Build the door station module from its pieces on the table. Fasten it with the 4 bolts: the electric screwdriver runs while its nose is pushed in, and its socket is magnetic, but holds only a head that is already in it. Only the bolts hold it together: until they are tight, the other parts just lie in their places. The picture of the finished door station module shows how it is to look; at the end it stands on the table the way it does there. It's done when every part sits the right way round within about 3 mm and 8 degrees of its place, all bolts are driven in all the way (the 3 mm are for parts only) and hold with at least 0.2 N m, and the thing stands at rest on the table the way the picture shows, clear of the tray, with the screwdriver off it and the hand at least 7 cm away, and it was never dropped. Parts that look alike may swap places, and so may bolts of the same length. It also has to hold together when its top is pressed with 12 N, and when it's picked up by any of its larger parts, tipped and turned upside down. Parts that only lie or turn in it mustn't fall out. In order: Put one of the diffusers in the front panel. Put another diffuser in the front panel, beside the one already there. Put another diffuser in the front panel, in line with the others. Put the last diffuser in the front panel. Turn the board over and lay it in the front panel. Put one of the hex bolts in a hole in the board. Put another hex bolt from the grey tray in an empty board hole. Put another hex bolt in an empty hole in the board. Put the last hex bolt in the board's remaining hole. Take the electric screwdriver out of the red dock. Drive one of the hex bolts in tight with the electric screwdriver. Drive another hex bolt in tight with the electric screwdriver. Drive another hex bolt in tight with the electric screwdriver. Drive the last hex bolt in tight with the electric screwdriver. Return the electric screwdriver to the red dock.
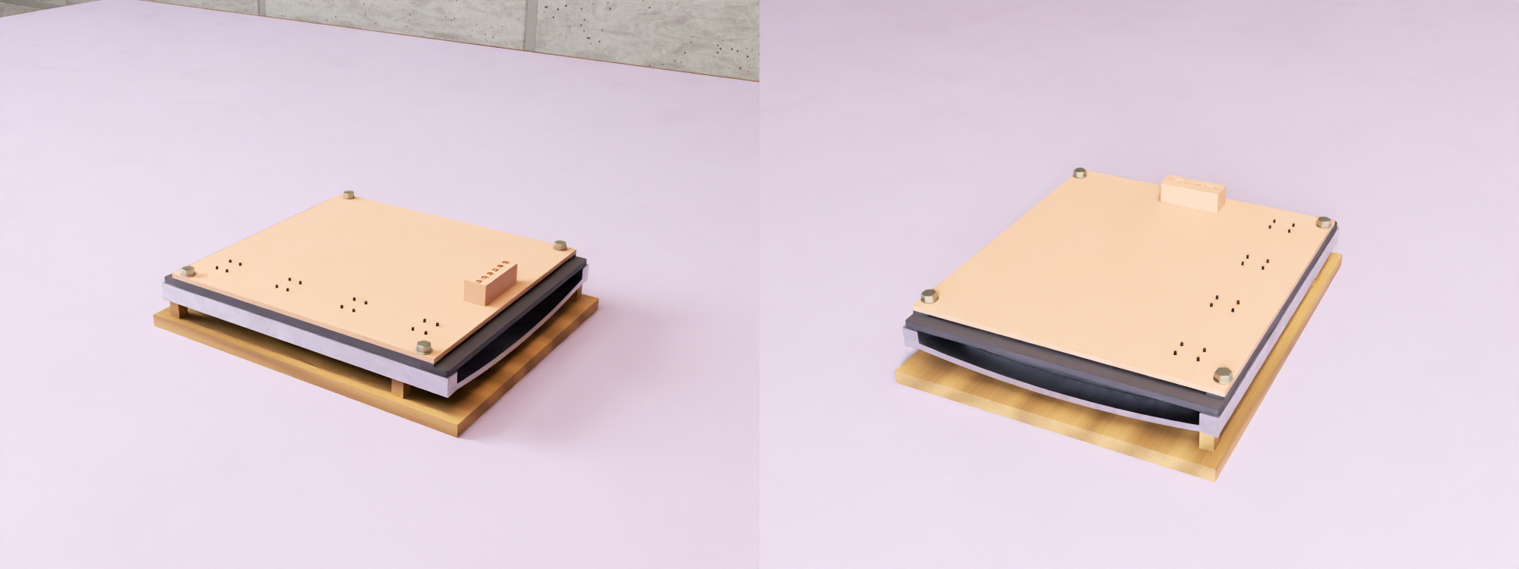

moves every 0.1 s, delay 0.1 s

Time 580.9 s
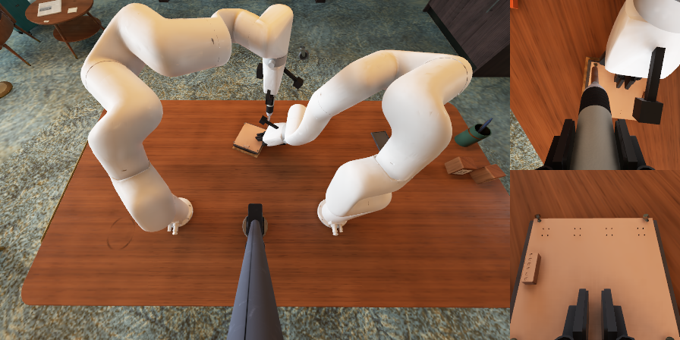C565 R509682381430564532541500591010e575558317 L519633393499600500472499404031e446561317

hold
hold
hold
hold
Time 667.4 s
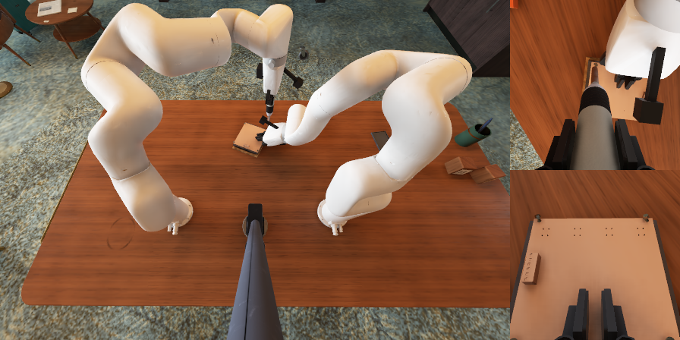C565 R509682381430564532541500591010e575558317 L519633394499600500472499404031e446561317

hold
hold
hold
hold
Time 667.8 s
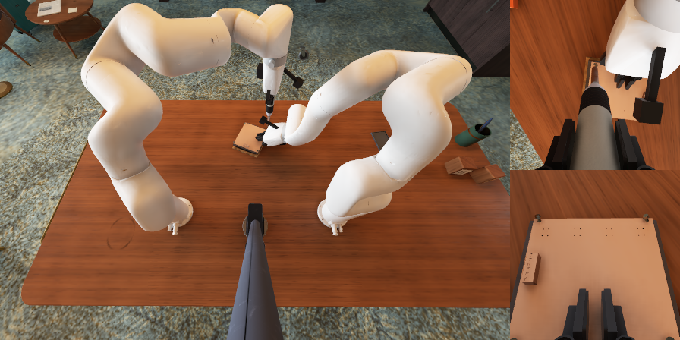C565 R509682381430564532541500591010e575558317 L519633394499600500472499404031e446561317

hold
hold
hold
hold
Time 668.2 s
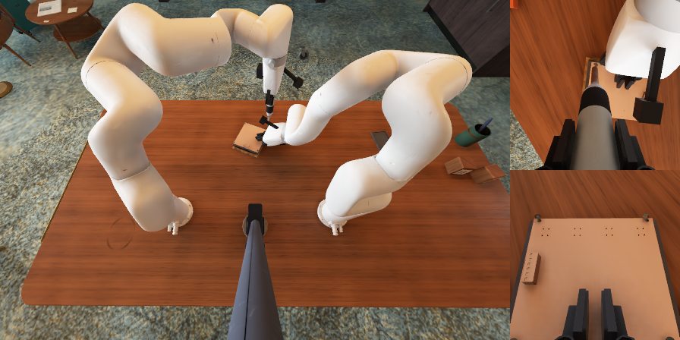C565 R509682381430564532541500591010e575558317 L519633394499600500472499404031e446561317

hold
hold
L499504500
L499510499
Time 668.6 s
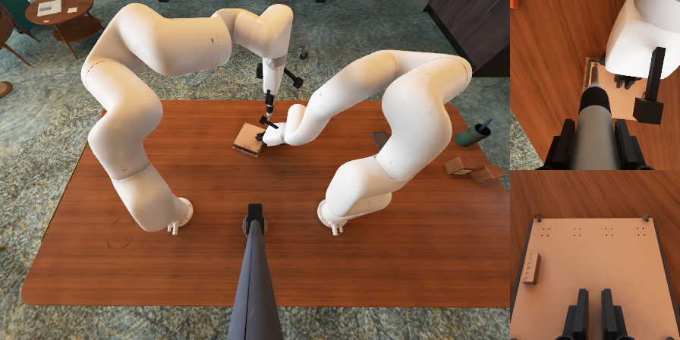C565 R509682381430564532541500591010e575558317 L519633394499600500472499404031e446561317

L499514498
L499512498
L500506499
L500501500
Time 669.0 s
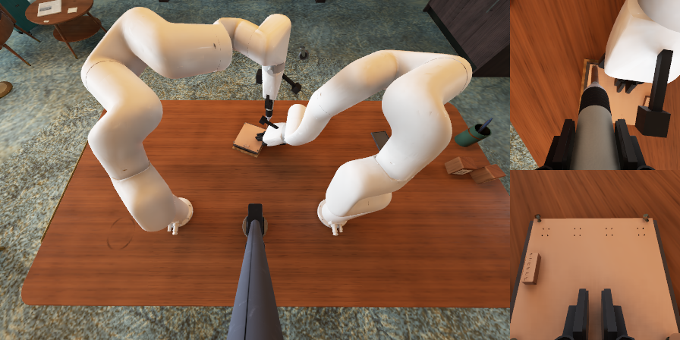C565 R509682381430564532541500591010e575558317 L519639393499600499472499404031e446561317

L500498500501500499500
hold
L500499500
hold
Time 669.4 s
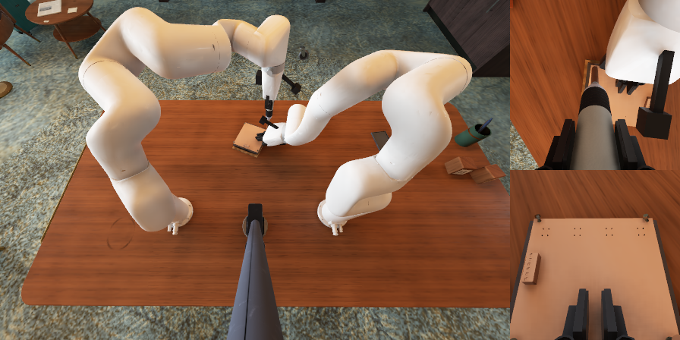C565 R509682382430564532541500591010e575558317 L519639393500600500472500404031e445561317

hold
hold
hold
hold
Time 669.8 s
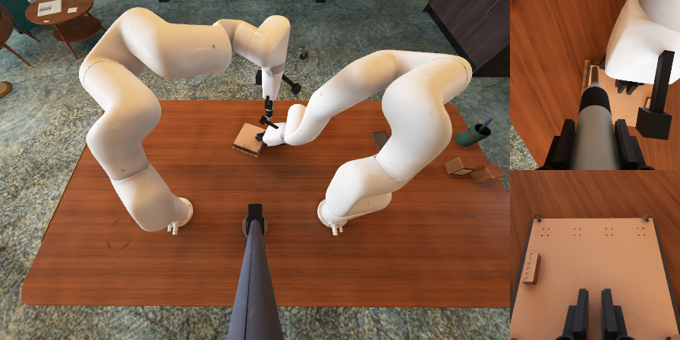C565 R509682382430564532541500591010e575558317 L519639393500600500472500404031e445561317

hold
hold
hold
hold
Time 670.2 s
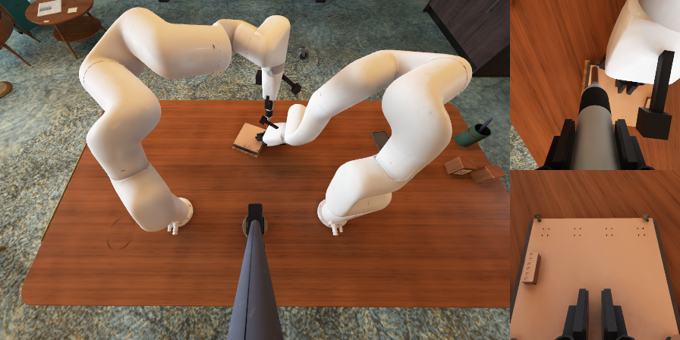C565 R509682382430564532541500591010e575558317 L519639393500600500472500404031e445561317

hold
hold
hold
hold
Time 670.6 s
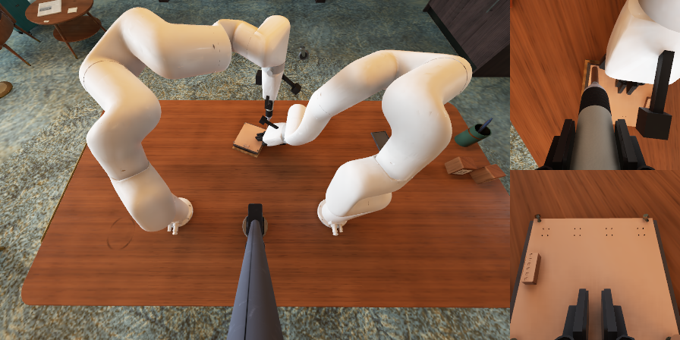C565 R509682382430564532541500591010e575558317 L519639393500600500472500404031e445561317

hold
hold
hold
hold
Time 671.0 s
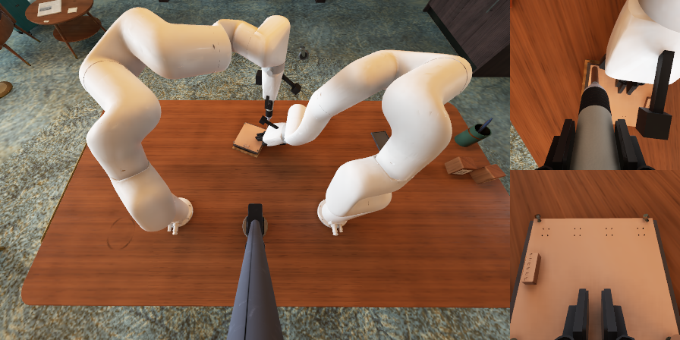C565 R509682382430564532541500591010e575558317 L519639393500600500472500404031e445561317

hold
hold
hold
hold
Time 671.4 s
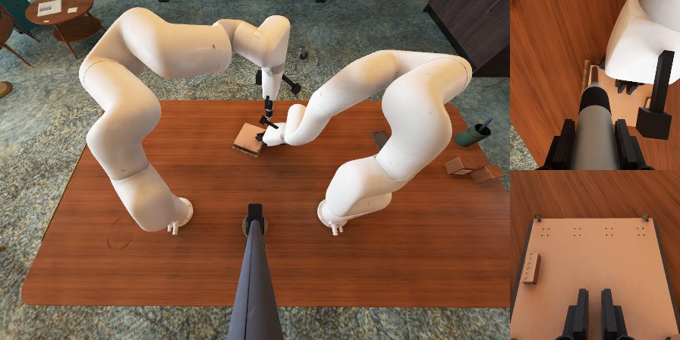C565 R509682382430564532541500591010e575558317 L519639393500600500472500404031e445561317

hold
hold
hold
hold
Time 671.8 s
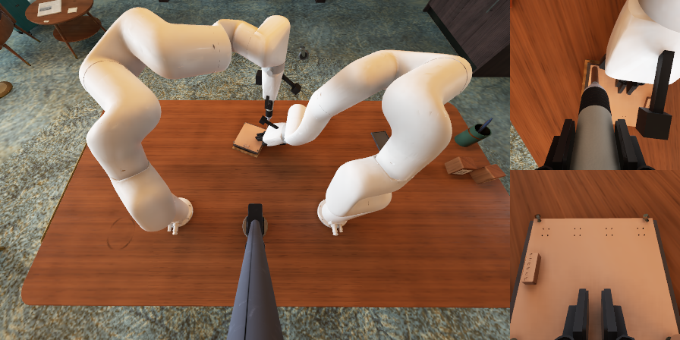C565 R509682382430564532541500591010e575558317 L519639393500600500472500404031e445561317

hold
hold
hold
hold
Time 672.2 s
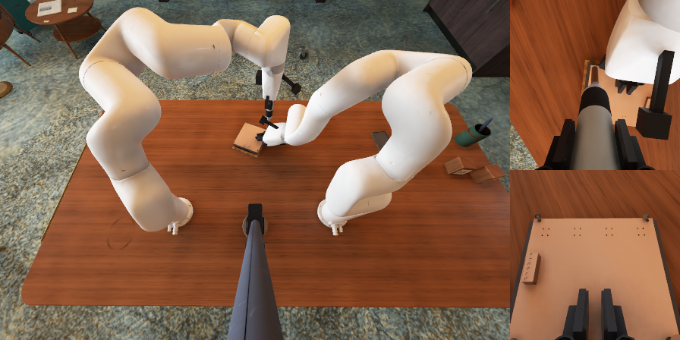C565 R509682382430564532541500591010e575558317 L519639393500600500472500404031e445561317

hold
hold
hold
hold
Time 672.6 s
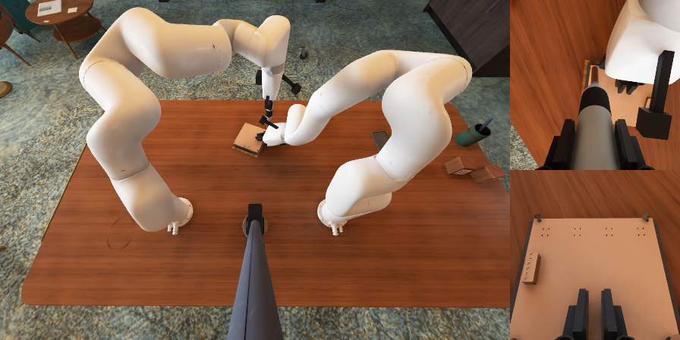C565 R509682382430564532541500591010e575558317 L519639393500600500472500404031e445561317

hold
hold
hold
hold
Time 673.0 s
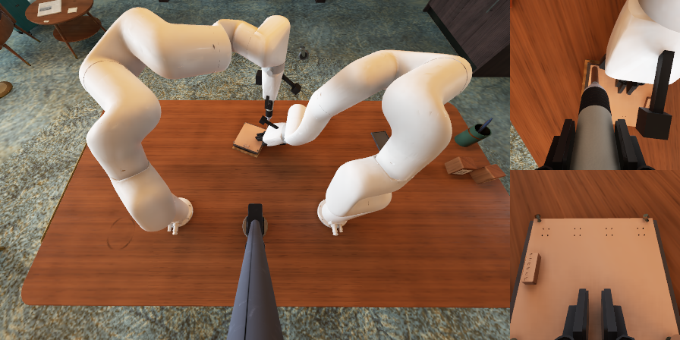C565 R509682382430564532541500591010e575558317 L519639393500600500472500404031e445561317

hold
hold
hold
hold
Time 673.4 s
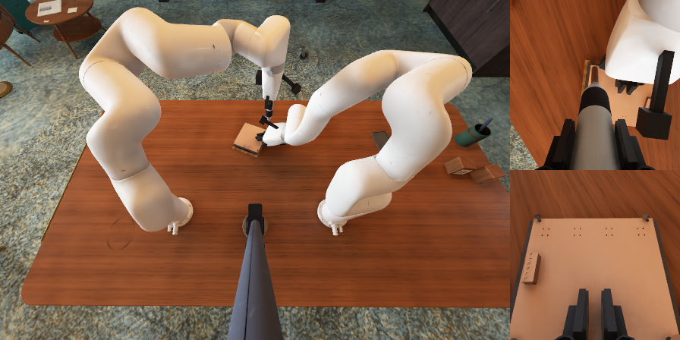C565 R509682382430564532541500591010e575558317 L519639393500600500472500404031e445561317

hold
hold
hold
hold
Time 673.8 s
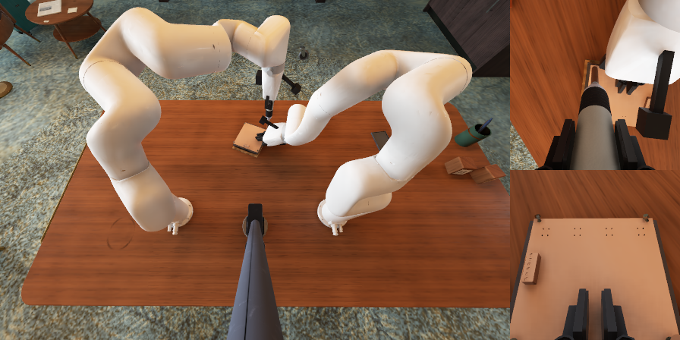C565 R509682382430564532541500591010e575558317 L519639393500600500472500404031e445561317

hold
hold
hold
hold
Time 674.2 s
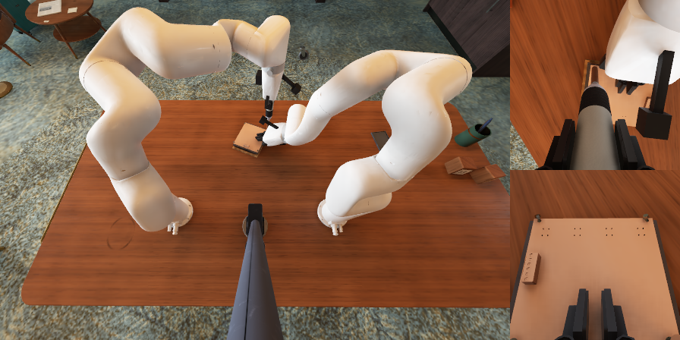C565 R509682382430564532541500591010e575558317 L519639393500600500472500404031e445561317

hold
hold
hold
hold
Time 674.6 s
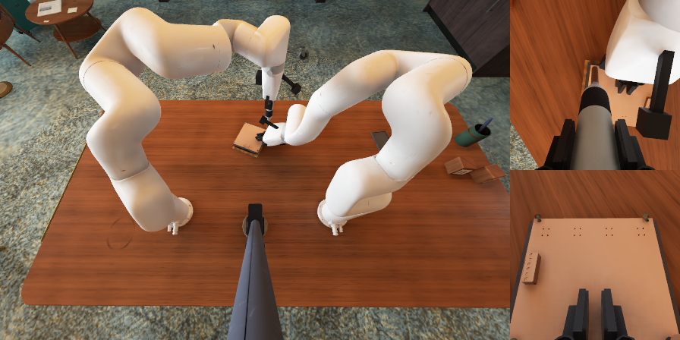C565 R509682382430564532541500591010e575558317 L519639393500600500472500404031e445561317

hold
hold
hold
hold
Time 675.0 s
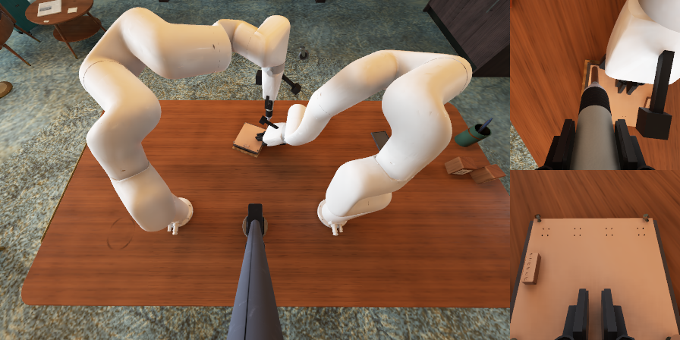C565 R509682382430564532541500591010e575558317 L519639393500600500472500404031e445561317

hold
hold
hold
hold
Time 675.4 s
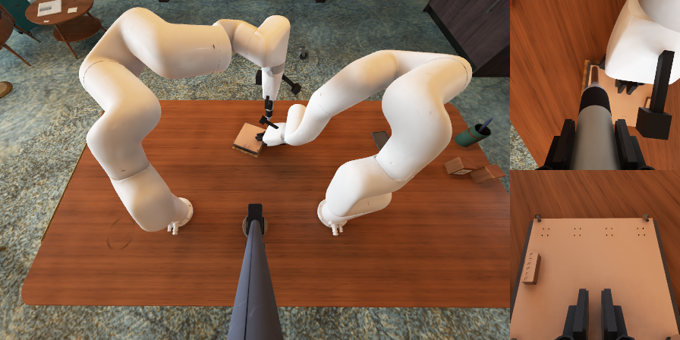C565 R509682382430564532541500591010e575558317 L519639393500600500472500404031e445561317

hold
L500494501
L501489501
L501485502
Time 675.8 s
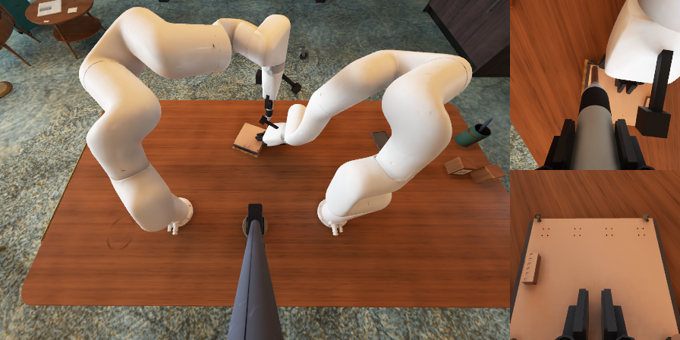C565 R509682381430564532541500591010e575558317 L519638393500600500472500404031e445561317

L501486501
L500490501
hold
L500499500
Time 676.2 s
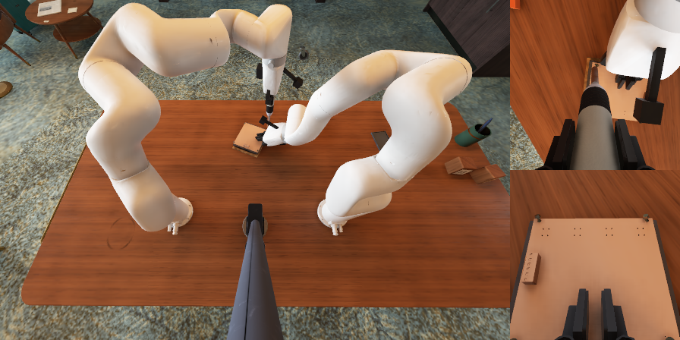C565 R509682382430564532541500591010e575558317 L519633394500600500472500404031e445561317

hold
hold
hold
hold
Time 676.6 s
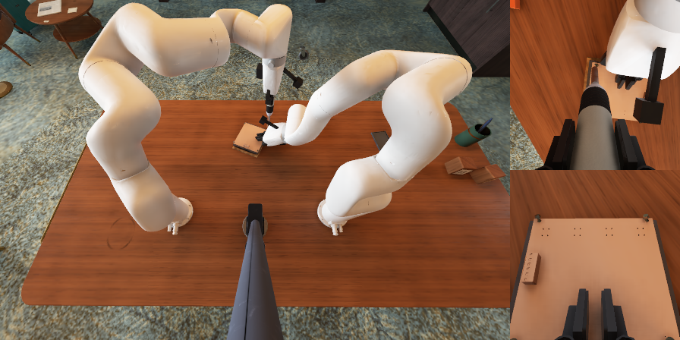C565 R509682382430564532541500591010e575558317 L519633394500600500472500404031e445561317

hold
hold
hold
hold
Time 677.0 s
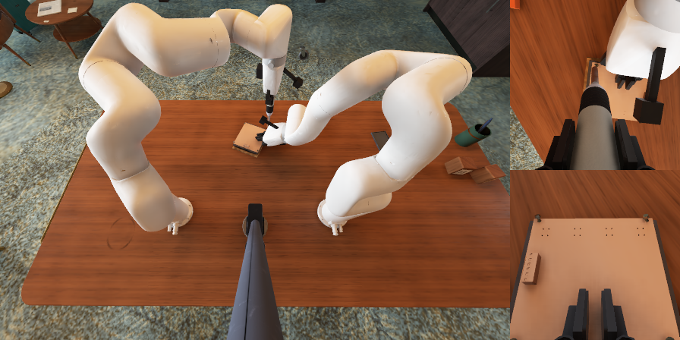C565 R509682382430564532541500591010e575558317 L519633394500600500472500404031e445561317

hold
hold
hold
hold
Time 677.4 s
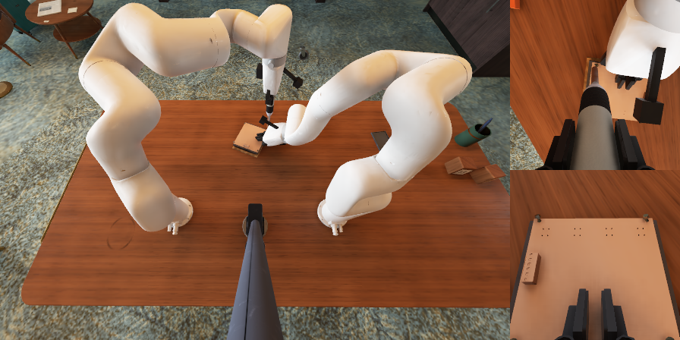C565 R509682382430564532541500591010e575558317 L519633394500600500472500404031e445561317

hold
hold
hold
hold
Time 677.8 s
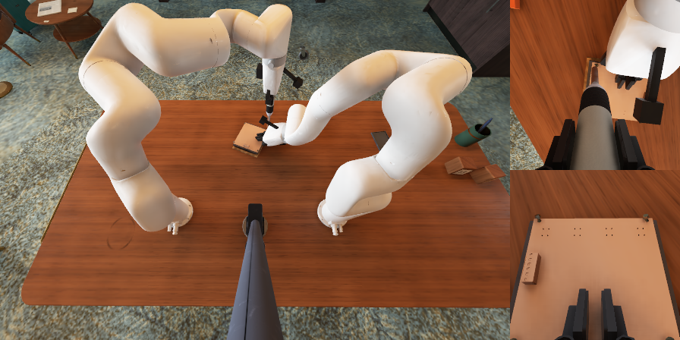C565 R509682382430564532541500591010e575558317 L519633394500600500472500404031e445561317

hold
hold
hold
hold
